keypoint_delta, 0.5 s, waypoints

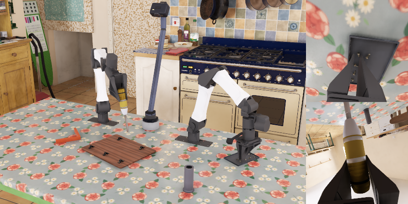R -152 564 1729, 40 36 -84, 91 -8 40, 36. L 411 814 1587, 6 100 -1, -49 4 87, 12. Camera 1600, 0 32 95, 100 1 0

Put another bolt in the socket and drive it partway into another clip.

R500500500509499504491501496 L501511499494498506494501506
